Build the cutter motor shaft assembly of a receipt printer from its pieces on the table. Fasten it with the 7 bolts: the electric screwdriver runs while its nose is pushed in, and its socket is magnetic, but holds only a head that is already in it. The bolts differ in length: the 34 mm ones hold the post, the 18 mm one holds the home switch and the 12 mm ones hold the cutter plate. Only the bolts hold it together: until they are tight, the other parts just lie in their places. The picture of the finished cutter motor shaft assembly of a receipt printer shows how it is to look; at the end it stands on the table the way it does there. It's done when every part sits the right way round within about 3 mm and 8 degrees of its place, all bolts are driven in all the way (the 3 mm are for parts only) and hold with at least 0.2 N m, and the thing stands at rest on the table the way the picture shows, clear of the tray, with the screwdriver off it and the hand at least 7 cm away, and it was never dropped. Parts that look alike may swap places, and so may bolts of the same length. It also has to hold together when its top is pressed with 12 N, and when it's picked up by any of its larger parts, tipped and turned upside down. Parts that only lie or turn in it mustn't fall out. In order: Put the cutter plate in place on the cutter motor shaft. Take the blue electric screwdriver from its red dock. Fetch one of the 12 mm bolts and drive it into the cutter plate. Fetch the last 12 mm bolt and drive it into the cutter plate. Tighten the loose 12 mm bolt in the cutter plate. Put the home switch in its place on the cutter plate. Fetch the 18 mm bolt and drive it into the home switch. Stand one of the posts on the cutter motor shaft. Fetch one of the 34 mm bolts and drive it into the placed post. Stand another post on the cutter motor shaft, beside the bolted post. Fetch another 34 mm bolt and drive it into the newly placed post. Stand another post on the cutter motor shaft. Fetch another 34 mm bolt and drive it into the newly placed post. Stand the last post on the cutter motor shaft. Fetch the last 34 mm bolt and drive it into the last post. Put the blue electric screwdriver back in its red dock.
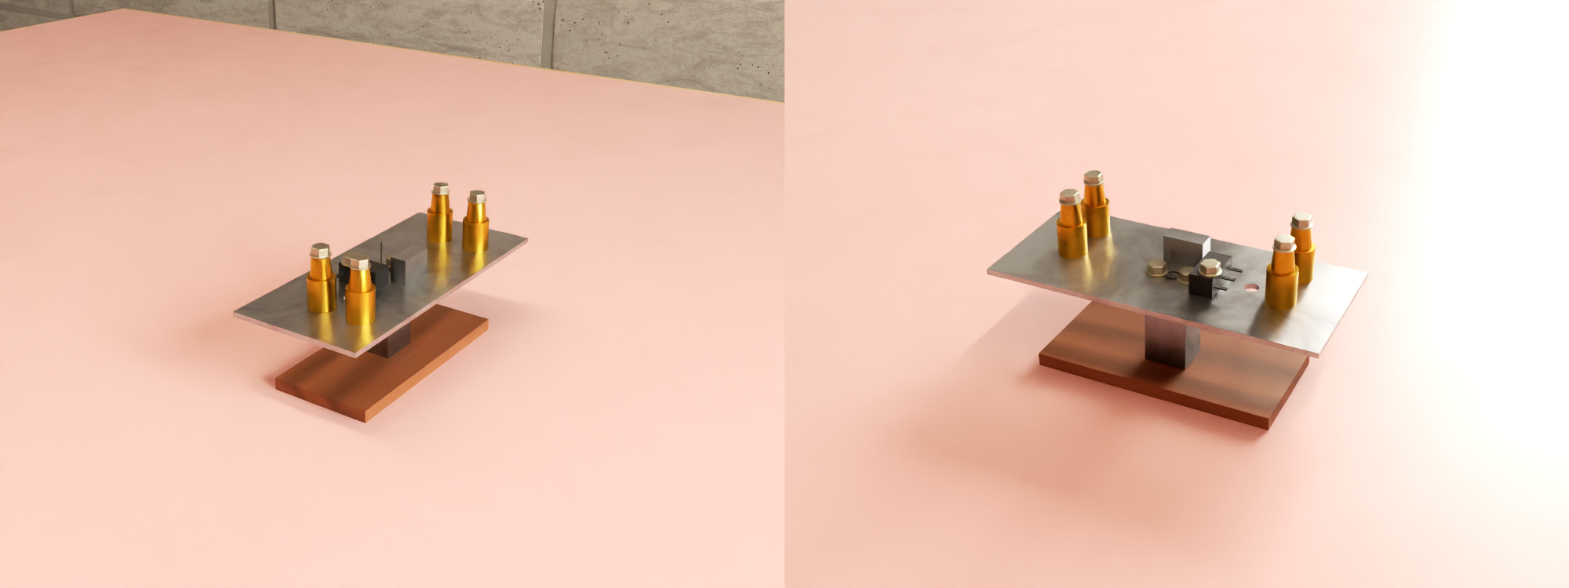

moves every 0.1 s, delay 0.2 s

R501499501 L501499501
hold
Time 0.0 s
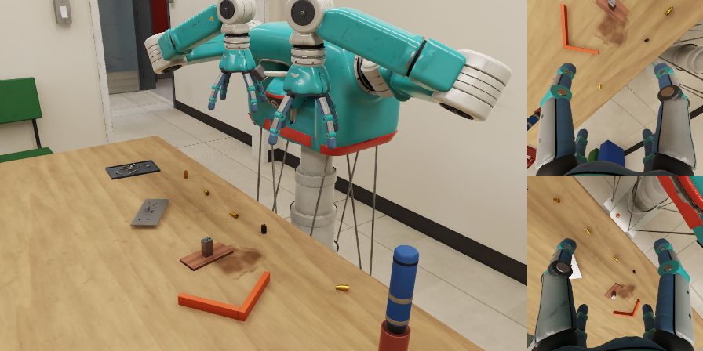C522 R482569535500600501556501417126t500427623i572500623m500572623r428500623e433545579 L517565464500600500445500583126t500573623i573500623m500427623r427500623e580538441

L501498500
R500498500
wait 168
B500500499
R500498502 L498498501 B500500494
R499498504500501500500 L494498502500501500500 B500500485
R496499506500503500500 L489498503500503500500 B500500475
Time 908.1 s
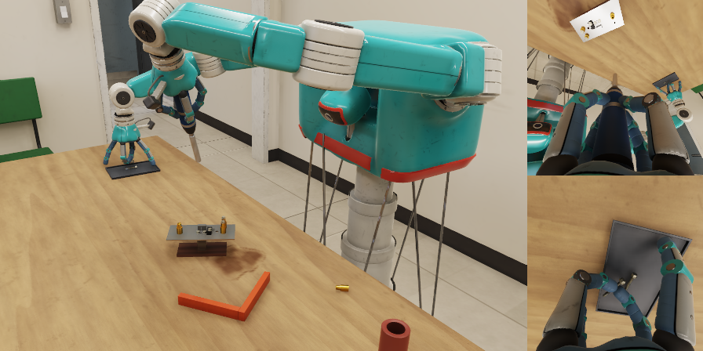C522 R392634602501600500492501400000t500495611i576500622m500506611r424500622e458556622 L458561483509586551411530465022t500515620i518500621m500480622r483500622e521525432

Lt501475481i462502466m503539468r537502470
Lt501475481i462502466m503539468r537502470
Lt501475481i462502467m503539469r537502470
Lt501475481i462502467m503539469r537502470
Lt501475481i462502466m503539468r537502470
Lt501475481i462502466m503539468r537502470
R502498499500501500500 Lt501475481i462502466m503539468r537502470
R506496495498504500500 Lt501475481i462502467m503539469r537502470
R511494489496507501500 Lt501475481i462502467m503539469r537502470
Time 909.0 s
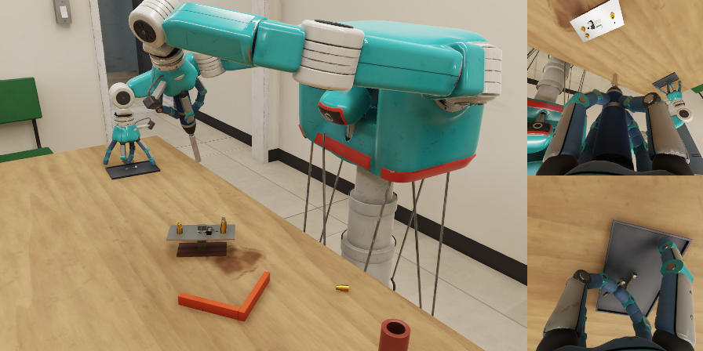C522 R392634602501600500492501400000t500495611i576500622m500506611r424500622e458556622 L458561483509586551411530465022t500515620i518500621m500480622r483500622e521525432

R516493482493511501500 Lt501475481i462502466m503539468r537502470
R520492478492515500500 Lt501475481i462502466m503539468r537502470
R522492476491516499500 Lt501475481i462502466m503539468r537502470
R522491475490516499500 Lt501475481i462502467m503539469r537502470
R522491476490516499500 Lt501475481i462502467m503539469r537502470
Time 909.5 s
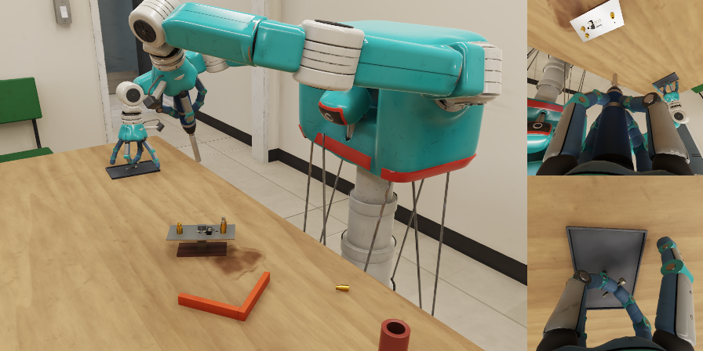C522 R400631593499600490473490404000t500495611i576500622m500506611r424500622e461553629 L458561483509586551411530465022t500515620i518500621m500480622r483500622e521525432

R521491476490516498500e507491512 Lt501475481i462502467m503539469r537502470
R522492476490516497500 Lt501475481i462502466m503539468r537502470
R521491475490516497500 Lt501475481i462502466m503539468r537502470
R520492476490516496500 Lt501475481i462502466m503539468r537502470
R520492476489516495500 Lt501475481i462502467m503539469r537502470
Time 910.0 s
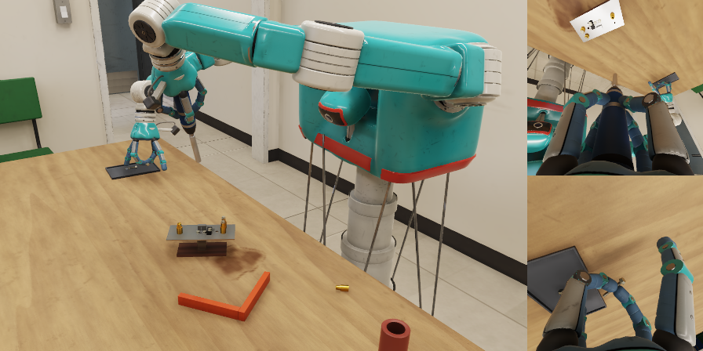C522 R411627579497596473445476420000t500495611i576500622m500506611r424500622e466549636 L458561483509586551411530465022t500515620i518500621m500480622r483500622e520525432

R521492475489515495500t500505495 Lt501475481i462502467m503539469r537502470
R521492474490515495500 Lt501475481i462502467m503539469r537502470
R522492474490515494500 Lt501475481i462502466m503539468r537502470
R522491474489515493500 Lt501475481i462502466m503539468r537502470
R522491475489514493500 Lt501475481i462502467m503539469r537502470
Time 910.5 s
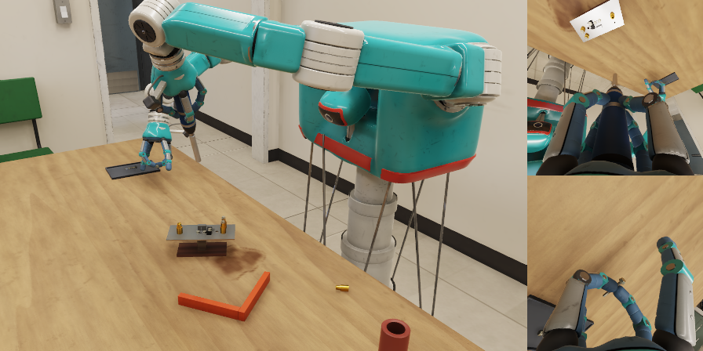C522 R422624565495590456422469446000t500495610i576500622m500506611r424500622e468548640 L458561483509586551411530465022t500515620i518500621m500480622r483500622e520525432

R522492476489514493500 Lt501475481i462502467m503539469r537502470
R523492475489514492500 Lt501475481i462502467m503539469r537502470
R523492475489513492500e499500499 Lt501475481i462502466m503539468r537502470
R522492475490513491500 Lt501475481i462502466m503539468r537502470
R522492475489513490500 Lt501475481i462502467m503539469r537502470
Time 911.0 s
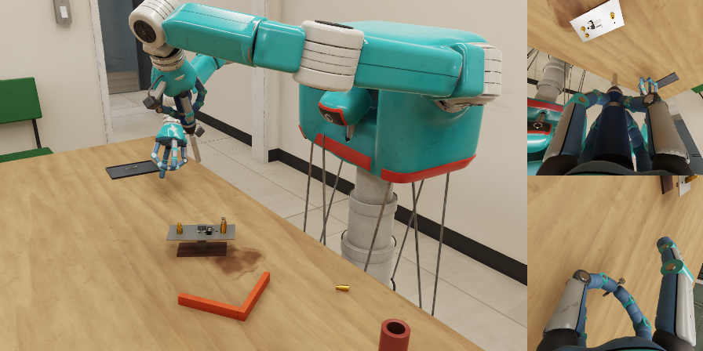C522 R434620550492580441407473475000t500494610i576500622m500506611r424500622e470549641 L458561483509586551411530465022t500515620i518500621m500480622r483500622e520525432

R523492475489512490500 Lt501475481i462502467m503539469r537502470
R523492475489512490500 Lt501475481i462502467m503539469r537502470
R522491475489512490500 Lt501475481i462502466m503539468r537502470
R522492476489511489500 Lt501475481i462502466m503539468r537502470
R521492476489510489500 Lt501475481i462502467m503539469r537502470
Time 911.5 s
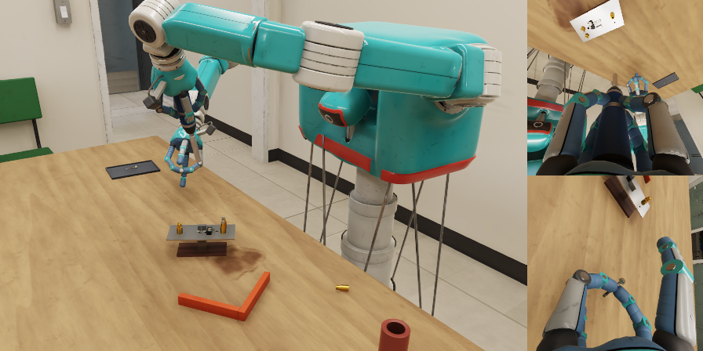C522 R446616536491569428401488502000t500494610i576500622m500506611r424500622e469553640 L458561483509586551411530465022t500515620i518500621m500480622r483500622e520526432

R521492475489510488500 Lt501475481i462502467m503539469r537502470
R521492475489510488500 Lt501475481i462502467m503539469r537502470
R519493475490509489500 Lt501475481i462502467m503539469r537502470
R516497475492507491500 Lt501475481i462502467m503539469r537502470
R510502477494504494500 Lt501475481i462502467m503539469r537502470
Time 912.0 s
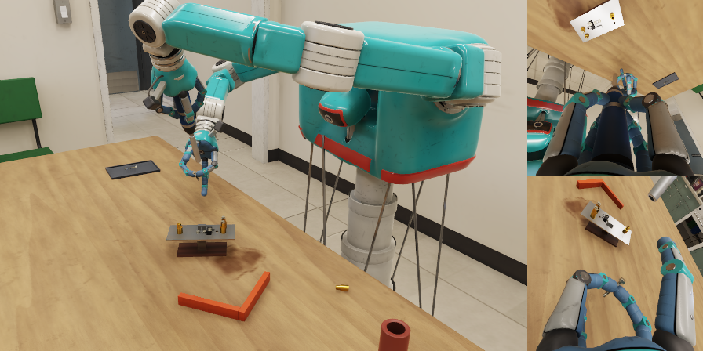C522 R457613522489555417403512521000t500494610i576500622m500506611r424500622e472569638 L458561483509586551411530465022t500515620i518500621m500480622r483500622e520526432

R504505483 Lt501475481i462502467m503539469r537502470
R501503490 Lt501475481i462502467m503539469r537502470
R501501496 Lt501475481i462502467m503539469r537502470
R501499499 Lt501475481i462502467m503539469r537502470
Lt501475481i462502467m503539469r537502470
